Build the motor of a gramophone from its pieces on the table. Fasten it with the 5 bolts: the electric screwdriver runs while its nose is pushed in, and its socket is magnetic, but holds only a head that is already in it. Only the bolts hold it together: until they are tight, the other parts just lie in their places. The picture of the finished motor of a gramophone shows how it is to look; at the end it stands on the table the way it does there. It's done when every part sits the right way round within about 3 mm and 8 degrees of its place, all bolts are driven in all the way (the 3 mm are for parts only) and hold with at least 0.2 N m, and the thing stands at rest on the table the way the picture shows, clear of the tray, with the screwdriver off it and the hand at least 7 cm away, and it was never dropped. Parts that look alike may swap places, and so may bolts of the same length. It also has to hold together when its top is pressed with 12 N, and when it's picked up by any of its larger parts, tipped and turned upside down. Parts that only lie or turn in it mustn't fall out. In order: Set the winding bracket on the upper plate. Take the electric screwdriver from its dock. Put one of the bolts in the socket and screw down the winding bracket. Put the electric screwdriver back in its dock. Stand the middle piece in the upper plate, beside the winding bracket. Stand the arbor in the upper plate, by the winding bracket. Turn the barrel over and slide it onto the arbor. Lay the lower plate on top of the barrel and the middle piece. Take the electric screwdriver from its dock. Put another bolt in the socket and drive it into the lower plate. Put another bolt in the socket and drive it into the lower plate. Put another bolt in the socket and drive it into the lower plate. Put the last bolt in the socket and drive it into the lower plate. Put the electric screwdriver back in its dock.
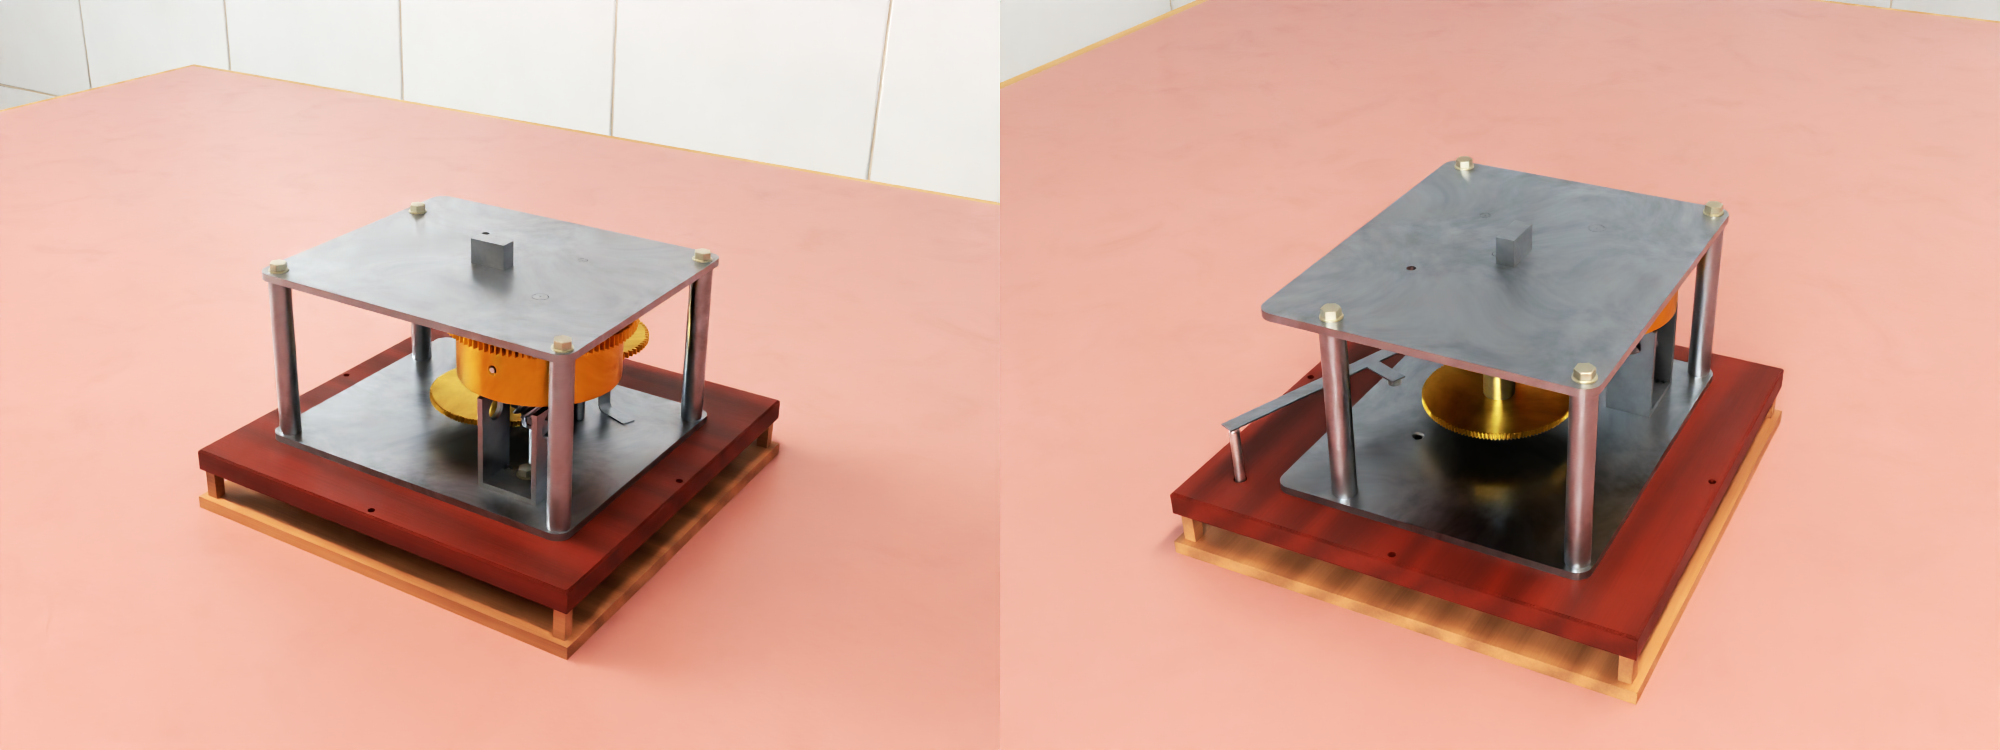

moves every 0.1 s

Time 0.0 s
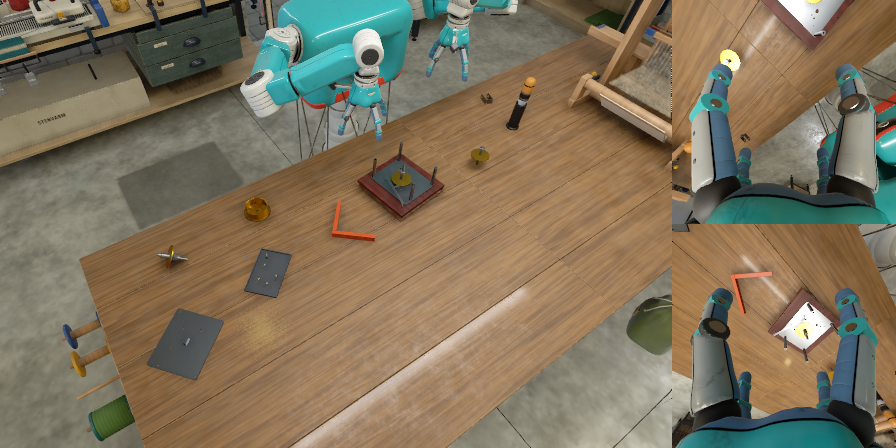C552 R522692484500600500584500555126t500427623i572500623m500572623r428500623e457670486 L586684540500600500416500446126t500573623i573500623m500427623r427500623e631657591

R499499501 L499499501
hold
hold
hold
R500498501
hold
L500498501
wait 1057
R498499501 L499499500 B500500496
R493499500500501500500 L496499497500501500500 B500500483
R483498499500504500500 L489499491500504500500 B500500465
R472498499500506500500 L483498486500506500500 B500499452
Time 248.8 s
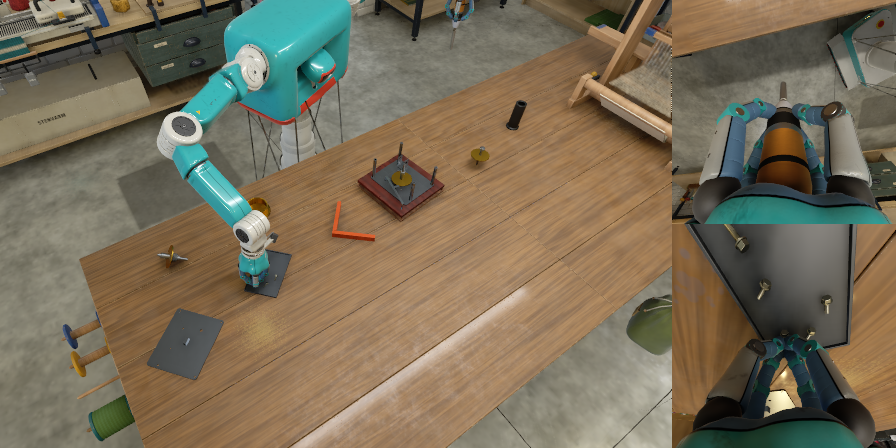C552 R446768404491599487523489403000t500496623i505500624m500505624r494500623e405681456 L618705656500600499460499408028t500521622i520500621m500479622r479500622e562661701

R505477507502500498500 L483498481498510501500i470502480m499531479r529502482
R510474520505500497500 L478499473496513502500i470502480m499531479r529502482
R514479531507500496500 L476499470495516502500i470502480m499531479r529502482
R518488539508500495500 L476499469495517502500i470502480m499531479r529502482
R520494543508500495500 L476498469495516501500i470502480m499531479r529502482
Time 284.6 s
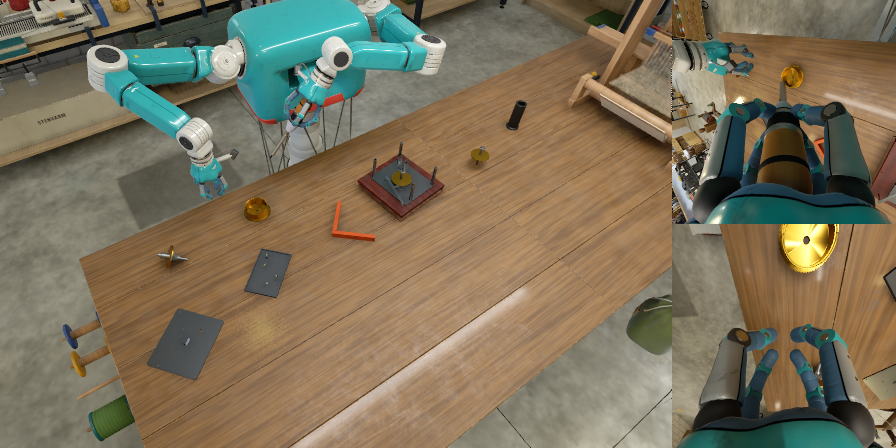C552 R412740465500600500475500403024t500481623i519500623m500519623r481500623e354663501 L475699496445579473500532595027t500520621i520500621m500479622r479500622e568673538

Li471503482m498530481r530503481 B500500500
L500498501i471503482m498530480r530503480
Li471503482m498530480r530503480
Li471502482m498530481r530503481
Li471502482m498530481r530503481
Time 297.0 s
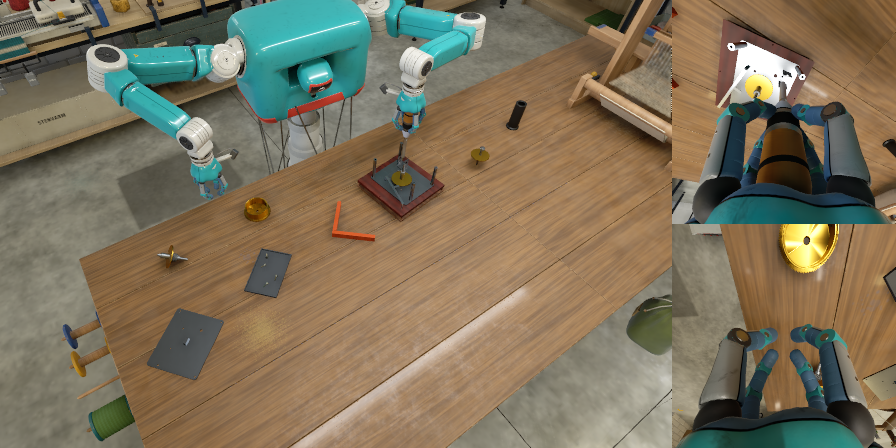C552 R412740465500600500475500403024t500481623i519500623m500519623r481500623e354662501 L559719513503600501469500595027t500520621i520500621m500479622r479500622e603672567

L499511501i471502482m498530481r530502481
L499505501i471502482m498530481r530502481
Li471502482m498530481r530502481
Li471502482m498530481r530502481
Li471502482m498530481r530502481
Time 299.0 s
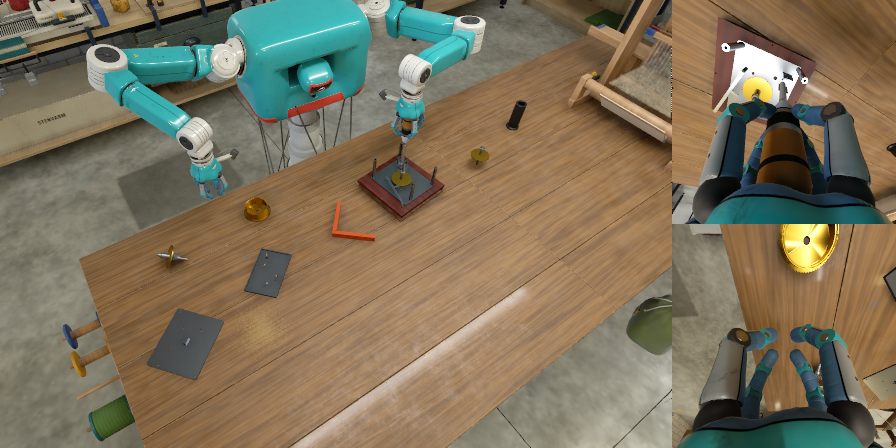C552 R412740465500600500475500403024t500481623i519500623m500519623r481500623e354662501 L559723513503600501469500595027t500520622i520500621m500480622r479500622e604674567

Li471502482m498530481r530502481
Li471502482m498530481r530502481
Li471502482m498530481r530502481
Li471502482m498530481r530502481
Li471502482m498530481r530502481
Li471502482m498530481r530502481
Li471502482m498530481r530502481
Li471502482m498530481r530502481
Li471502482m498530481r530502481
Li471502482m498530481r530502481
Li471502482m498530481r530502481
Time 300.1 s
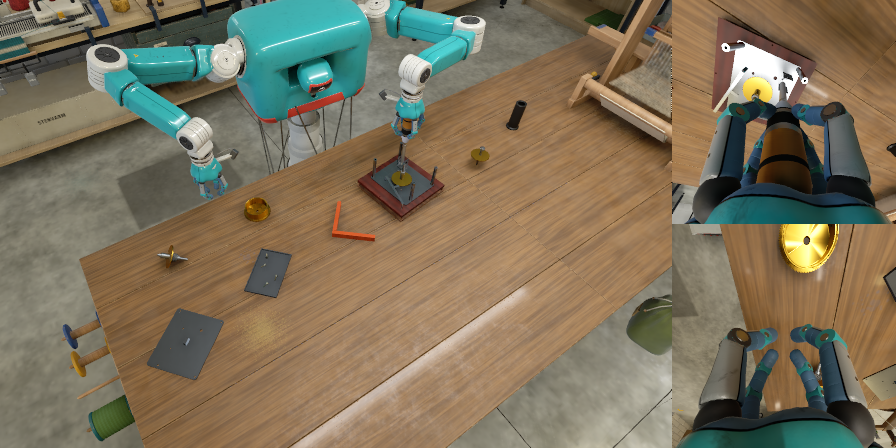C552 R412740465500600500475500403024t500481623i519500623m500519623r481500623e354662501 L558723513503600501469500595027t500520622i520500621m500480622r479500622e604674567

Li471502482m498530481r530502481
Li471502482m498530481r530502481
Li471502482m498530481r530502481
L499501501i471502482m498530481r530502481
L499505501i471502482m498530481r530502481
L499507501i471502482m498530481r530502481
L499505501i471502482m498530481r530502481
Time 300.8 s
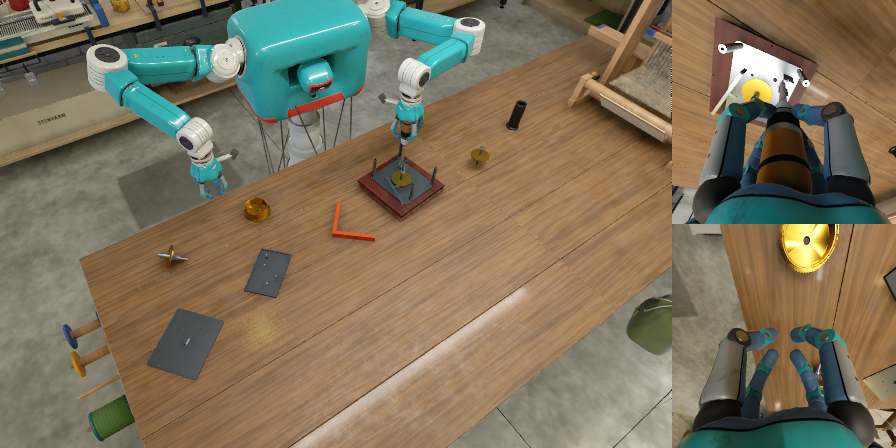C552 R412740465500600500475500403024t500481623i519500623m500519623r481500623e354662501 L558727513503600501469500595027t500520622i520500621m500480622r479500622e604676567

L499503501t500481489i471502481m498530480r530502481
L500501501i471502481m498530480r530502481
Li471502482m498530481r530502481
Li471502482m498530481r530502481
Li471502482m498530481r530502481
Li471502482m498530481r530502481
Li471502482m498530481r530502481
Li471502482m498530481r530502481
Li471502482m498530481r530502481
Li471502482m498530481r530502481
Li471502482m498530481r530502481
L499498500i471502481m498530480r530502481
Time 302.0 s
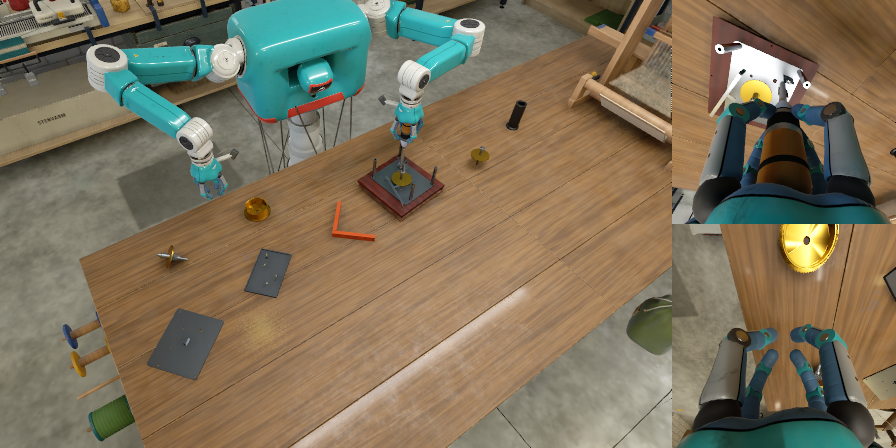C552 R412740465500600500475500403024t500481623i519500623m500519623r481500623e354662501 L558728513503600501469500595027t500520621i520500621m500480622r479500622e604677567

L499500500i471502481m498530480r530502481
L500503501i471502482m498530481r530502481
L500504501i471502482m498530481r530502481
L500503501i471502482m498530481r530502481
L499504501i471502482m498530480r530502481
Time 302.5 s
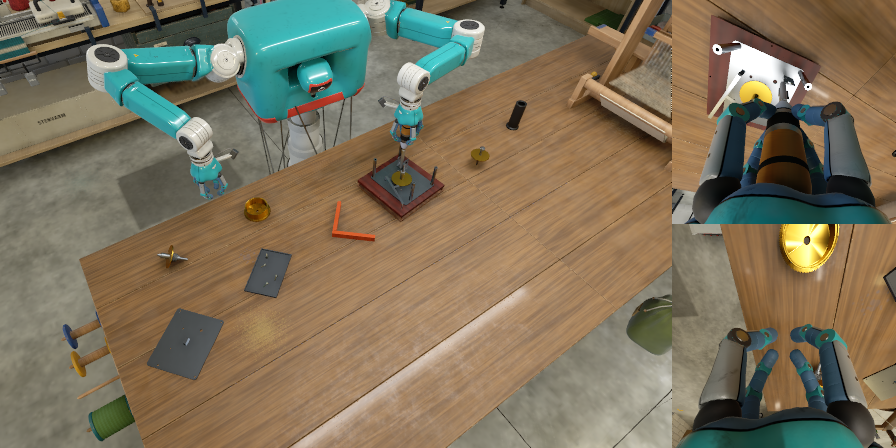C552 R412740465500600500475500403024t500481623i519500623m500519623r481500623e354662501 L558730513503600501469500595027t500520621i520500621m500479622r479500622e604678567

L500504501i471502482m498530480r530502481
Li471502482m498530480r530502481
Li471502482m498530481r530502481
L500503501i471502482m498530481r530502481
Li471502482m498530481r530502481
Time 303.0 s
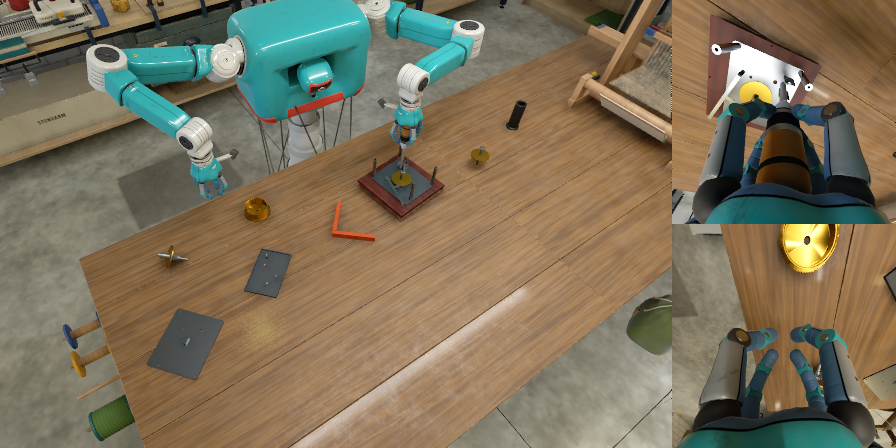C552 R412740465500600500475500403024t500481623i519500623m500519623r481500623e354662501 L558730513503600501469500595027t500520621i520500621m500480622r479500622e604678567

Li471502482m498530481r530502481
L500503501t500481490i471502482m498530481r530502481
Li471502482m498530481r530502481
Li471502482m498530481r530502481
L500503501i471502482m498530481r530502481
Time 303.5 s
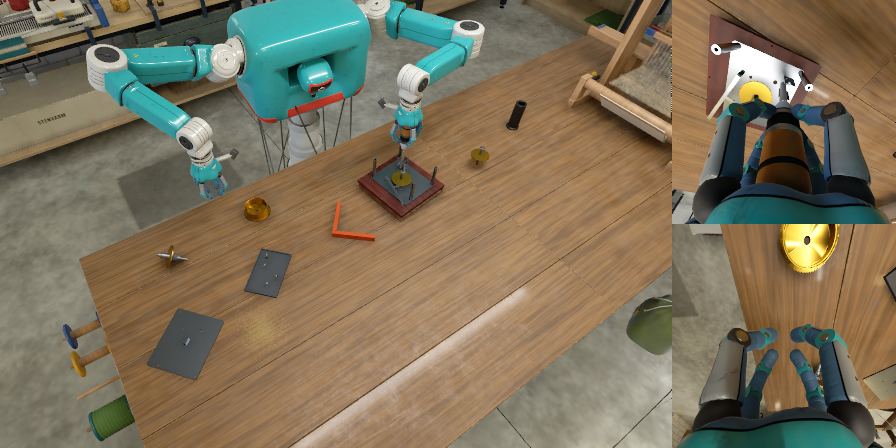C552 R412740465500600500475500403024t500481623i519500623m500519623r481500623e354662501 L558731513503600501469500595027t500520621i520500621m500480622r479500622e604678567

Li471502482m498530481r530502481
L500503501i471502482m498530481r530502481
Li471502482m498530481r530502481
L500503501i471502482m498530481r530502481
Li471502482m498530481r530502481
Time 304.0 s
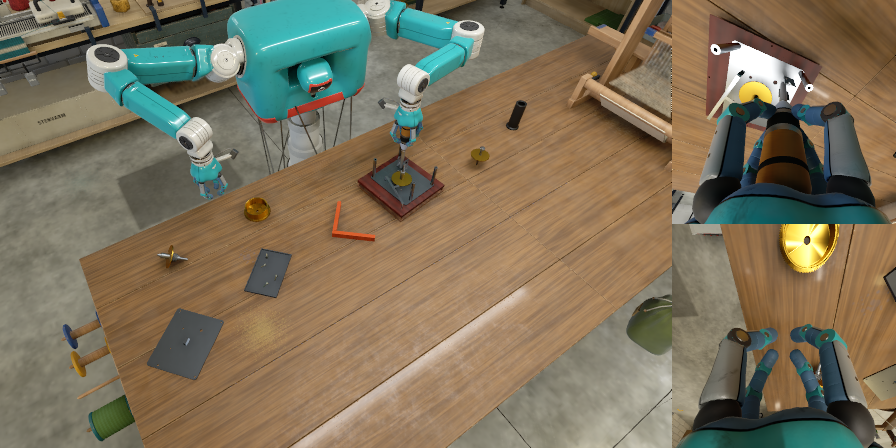C552 R412740465500600500475500403024t500481623i519500623m500519623r481500623e354662501 L558731513503600501469500595027t500520621i520500621m500480622r479500622e604678567

L500503501i471502482m498530481r530502481
Li471502482m498530481r530502481
L500503501i471502482m498530481r530502481
Li471502482m498530481r530502481
L500503501i471502482m498530481r530502481
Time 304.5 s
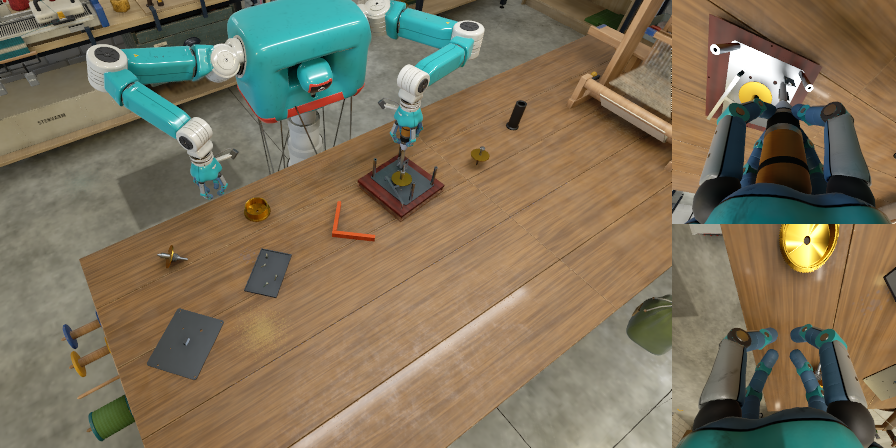C552 R412740465500600500475500403024t500481623i519500623m500519623r481500623e354662501 L558731513503600501469500595027t500520621i520500621m500480622r479500622e604679567

Li471501482m498530481r530502481
L500503501i471501482m498530481r530502481
R500499500 Li471501482m498530481r530502481
L500503501i471501482m498530481r530502481
L500504501i471501482m498530481r530501481
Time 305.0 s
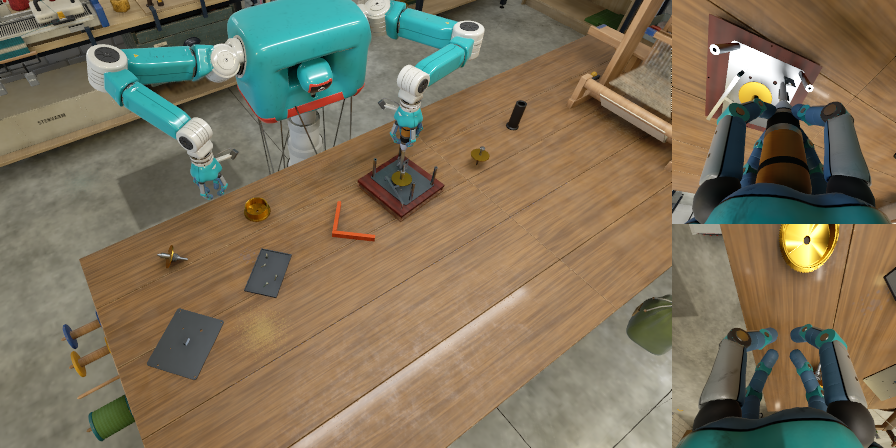C552 R412740465500600500475500403024t500481623i519500623m500519623r481500623e354662501 L558731513503600501469500595027t500520621i520500621m500480622r479500622e604679567

Li471501482m498530481r530501481
Li471501482m498530481r530501481
Li471501482m498530481r530501481
Li471501482m498530481r530501481
L500503501i471501482m498530481r530501481
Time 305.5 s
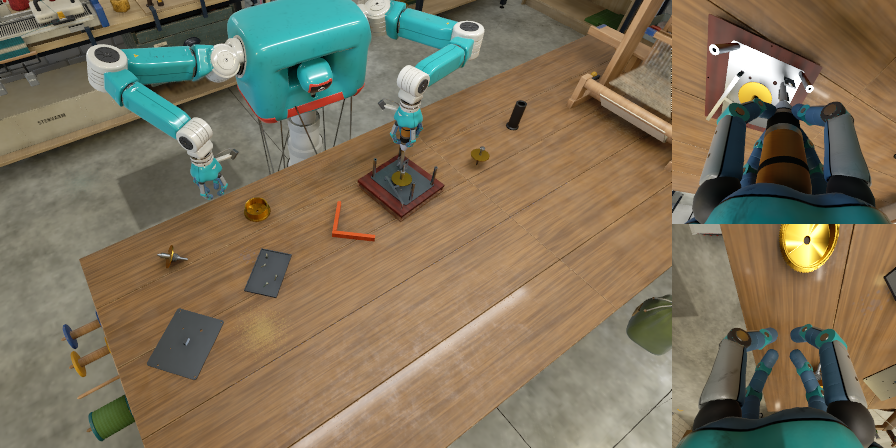C552 R412740465500600500475500403024t500481623i519500623m500519623r481500623e354663501 L558732513503600501469500595027t500520621i520500621m500479622r479500622e604679567

Li470501482m498530481r530501481
Li470501482m498530481r530501481
Li470501481m498530480r530501481
Li471501481m498530480r530501481
Li471501482m498530481r530501481
Li471501482m498530481r530501481e500522499
Li471501482m498530481r530501481
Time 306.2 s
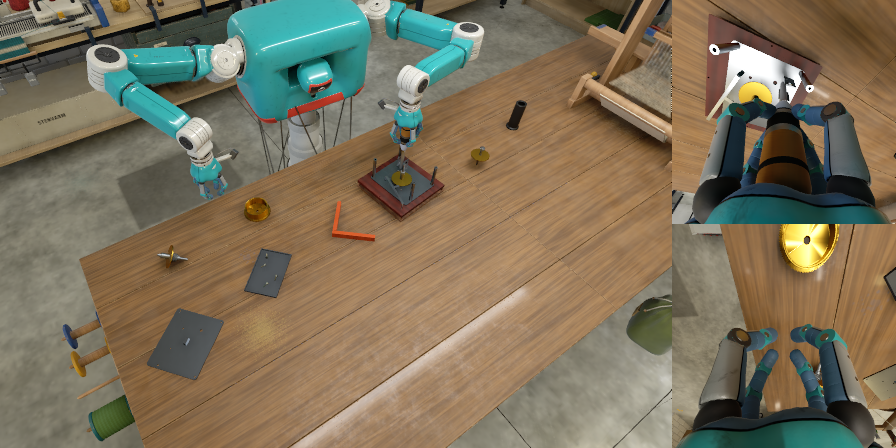C552 R412740465500600500475500403024t500481623i519500623m500519623r481500623e354663501 L558732513503600500469500595027t500520621i520500621m500479622r479500622e604682567

Li471501481m498530480r530501481
Li470501482m498530481r530501482
Li470501482m498530481r530501482
Li471501482m498530481r530501482
Li471501481m498530480r530501481
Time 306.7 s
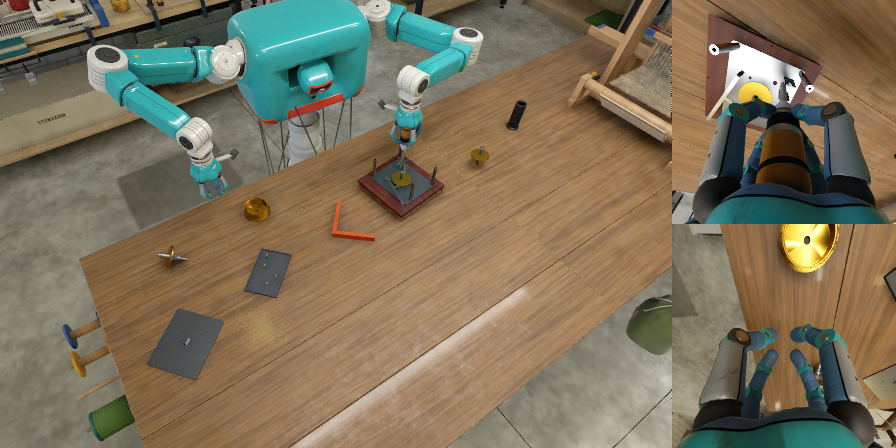C552 R412740465500600500475500403024t500481623i519500623m500519623r481500623e354663501 L558732513503600501469500595027t500520621i520500621m500479622r479500622e604684567

Li470501481m498530480r530501481
Li470501482m498530481r530501482
Li471501482m498530481r530501482
Li471501482m498530481r530501482
Li470501481m498530480r530501481
Li470501481m498530480r530501481
Li470501482m498530481r530501482
Li471501482m498530481r530501482
Li471501482m498530481r530501482
Li470501481m498530480r530501481
Li470501482m498530481r530501482
Li470501482m498530481r530501482
Li470501482m498530481r530501482
Li470501481m498530480r530501481
Li470501481m498530480r530501481
Li470501482m498530481r530501482
Li470501482m498530481r530501482
Li470501482m498530481r530501482
Li470501481m498530480r530501481
Li470501481m498530480r530501481
Li470501482m498530481r530501482
Li470501482m498530481r530501482
Li470501482m498530481r530501482
Li470501481m498530480r530501481
Li470501481m498530480r530501481
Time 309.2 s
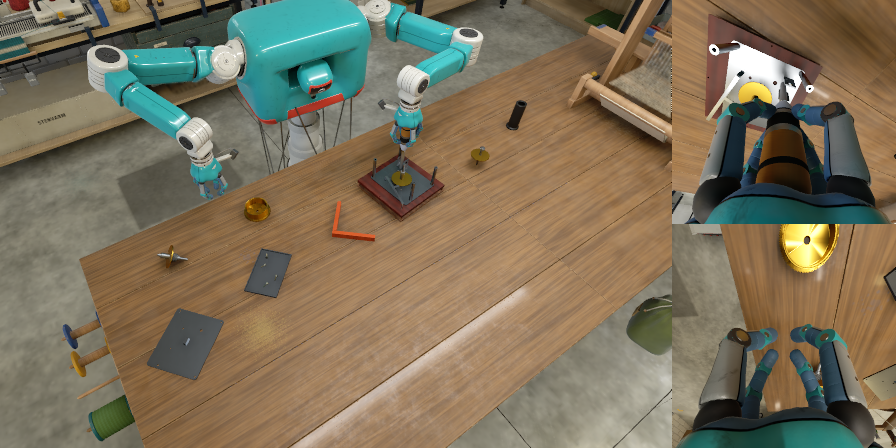C552 R412740465500600500475500403024t500481623i519500623m500519623r481500623e354663501 L558732513503600501469500595027t500520621i520500621m500479622r479500622e604684567

Li470501482m498530481r530501482
Li470501482m498530481r530501482
Li470501482m498530481r530501482
Li470501481m498530480r530501481
Li470501481m498530480r530501481
L500497502i470501482m498530481r530501482
L500489502i470501482m498530481r530501482
L500480501i470501481m498530480r530501481
L499469501i470501481m498530481r530501481
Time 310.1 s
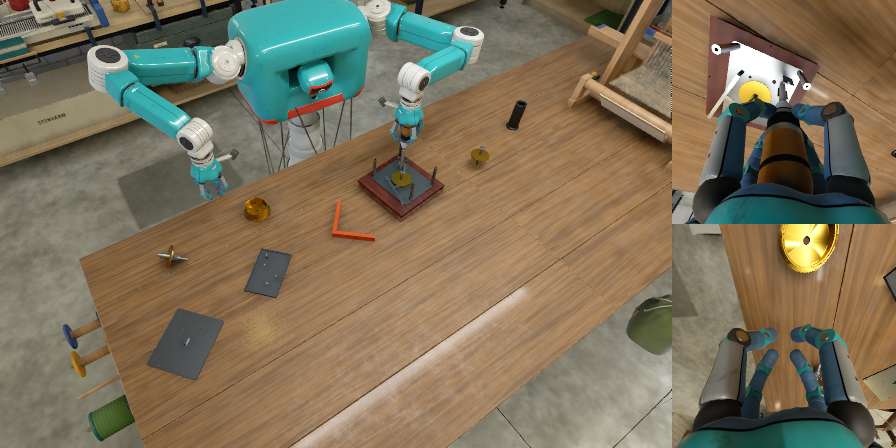C552 R413740465500600500475500403024t500481623i519500623m500519623r481500623e354663501 L559728513503600501469500595027t500520622i520500621m500480622r479500622e604682567

L499463502i470501481m498530481r530501481
L500461503i470501481m498530481r530501481e498470502
L500462502i470501481m498530481r530501481
L499467501i470501481m498530481r530501481e497477501
L500476501i470501481m498530481r530501481
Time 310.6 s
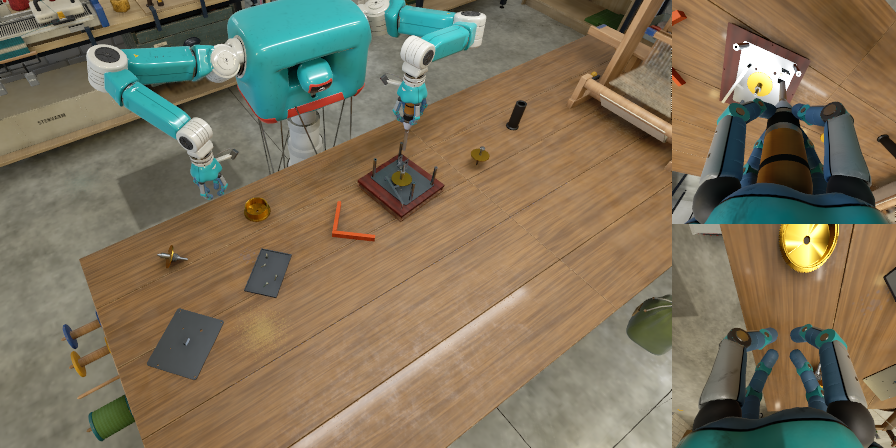C552 R412740465500600500475500403024t500481623i519500623m500519623r481500623e354663501 L558709514503600501469500595027t500520622i520500621m500480622r479500622e603669567

L501483500i470501481m498530481r530501481e498486502
L500490500i470501481m498530481r530501481
Li470501481m498530481r530501481
Li470501481m498530481r530501481
Li470501481m498530481r530501481
Li470501481m498530481r530501481
Li470501481m498530481r530501481
Li470501481m498530481r530501481
Li470501481m498530481r530501481
Li470501481m498530481r530501481
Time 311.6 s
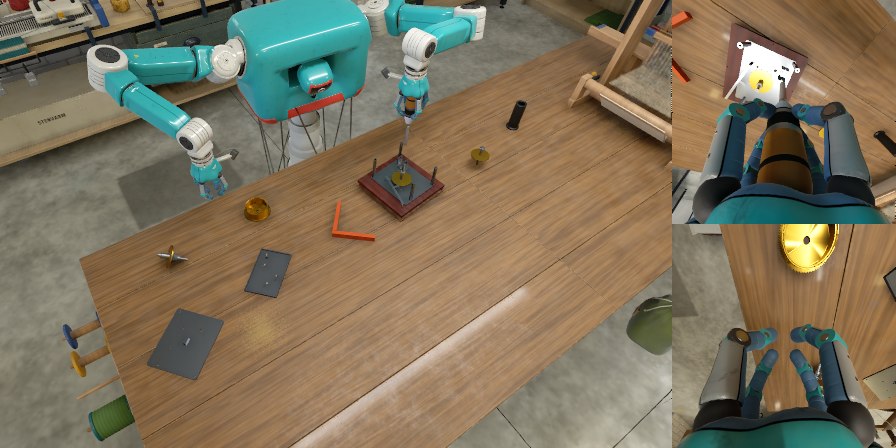C552 R412740465500600500475500403024t500481623i519500623m500519623r481500623e354663501 L559705513503600501469500595027t500520622i520500621m500480622r479500622e602665567

Li470501481m498530481r530501481
Li470501481m498530481r530501481
Li470501481m498530481r530501481
Li470501481m498530481r530501481
Li470501481m498530481r530501481
Li470501481m498530481r530501481
Li470501481m498530481r530501481
Li470501481m498530481r530501481
Li470501481m498530481r530501481
Li470501481m498530481r530501481
Li470501481m498530481r530501481
Li470501481m498530481r530501481
Li470501481m498530481r530501481
Li470501481m498530481r530501481
Li470501481m498530481r530501481
Li470501481m498530481r530501481
Li470501481m498530481r530501481
Li470501481m498530481r530501481
Li470501480m498530481r530501480
Li470501480m498530481r530501480
Li470501481m498530481r530501481
Li470501481m498530481r530501481
Li470501481m498530481r530501481
Li470501481m498530481r530501481
Li470501481m498530481r530501481
Li470501481m498530481r530501481
Li470501481m498530481r530501481
Li470501481m498530481r530501481
Li470501480m498530481r530501481
Li470501480m498530481r530501481
Li470501480m498530481r530501481
Li470501481m498530481r530501481
Li470501480m498530481r530501481
Li470501480m498530481r530501481
Li470501480m498530481r530501481
Li470501480m498530481r530501481
Li470501480m498530481r530501481
Li470501480m498530481r530501481
Li470501480m498530481r530501481
Li470501480m498530481r530501481
Li470501480m498530481r530501481
Li470501480m498530481r530501481
Li470501480m498530481r530501481
Li470501480m498530481r530501481
Li470501480m498530481r530501481
Li470501480m498530481r530501481
Li470501480m498530481r530501481
Li470501480m498530481r530501481
Li470501480m498530481r530501481
Li470501480m498530481r530501481
Li470501480m498530481r530501481
Li470501480m498530481r530501481
Li470501480m498530481r530501481
Li470501480m498530481r530501481
Li470501480m498530482r530501481
Li470501480m498530482r530501481
L500496501500499500500i470501480m498530481r530501481
L502490502500497500500i470501480m498530481r530501481
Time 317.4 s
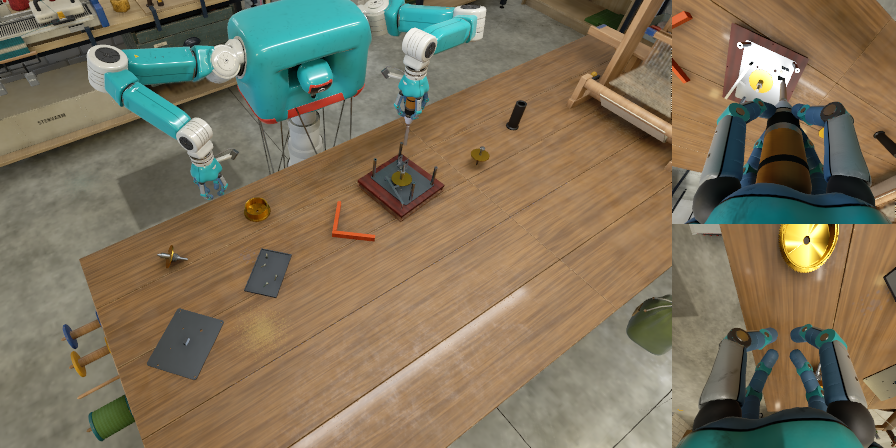C552 R412740465500600500475500403024t500481623i519500623m500519623r481500623e354663501 L559705513503600501469500595027t500520622i520500621m500479622r479500622e602665568

L505483504500493500500i470501480m498530481r530501481e501486507
L518485511500489500500i470501480m498530481r530501481e507482521
L532492520499486500500i470501480m498530481r530501481
L539497525499485501500i470501480m498530481r530501481
L540497525500484501500i470501480m498530481r530501481
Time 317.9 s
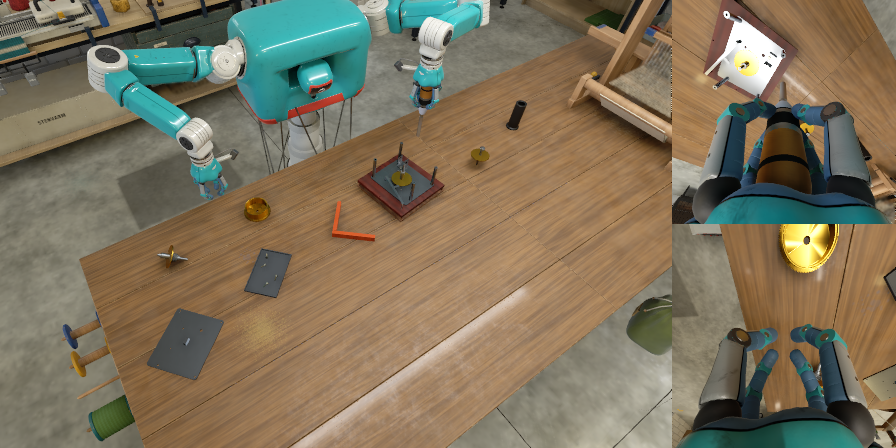C552 R413740465500600500475500403024t500481623i519500623m500519623r481500623e354663501 L572701521502600501449500586027t500520622i520500621m500479622r479500622e608661580

L540497525500484500500i470501480m498530481r530501481
L541497525500484500500i470501480m498530481r530501481e510498539
L542498525500484500500i470501480m498530481r530501481
L542499525500484500500i470501480m498530481r530501481
L540500525500484500500i470501480m498530481r530501481
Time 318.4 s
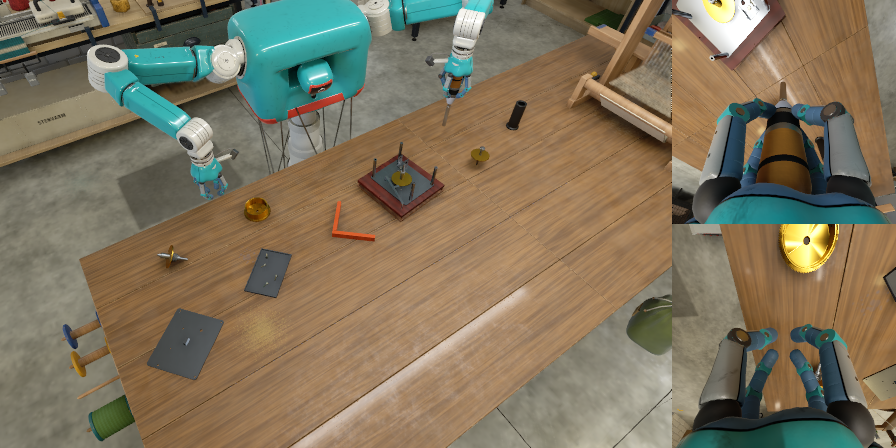C552 R412740465500600500475500403024t500481623i519500623m500519623r481500623e354663501 L595701534501600501425500566027t500520622i520500621m500479622r479500622e614661602

L539502525500485499500i470501480m498530481r530501481
L539503525500485499500i470501480m498530481r530501481
L540503525500484500500i470501480m498530481r530501481
L541502526500484500500i470501480m498530481r530501481
L542502526500484500500i470501480m498530481r530501481
